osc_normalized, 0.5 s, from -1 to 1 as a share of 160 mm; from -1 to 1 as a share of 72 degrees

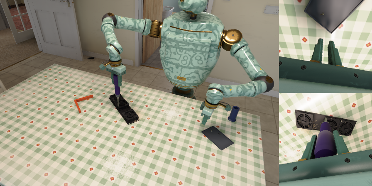R 496 -311 214, 0 0 -100, -21 -98 0, 37. L 443 216 74, -3 -6 -100, 99 -15 -2, 14. Base. Camera 1306 205 821, -74 -34 -58, -42 91 1

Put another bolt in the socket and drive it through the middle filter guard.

[0.000, 0.000, 0.000, 0.000, 0.000, 0.000, 0.50, -0.040, 0.192, -0.048, 0.017, -0.028, -0.574, 0.75, 0.000, 0.000, 0.000]
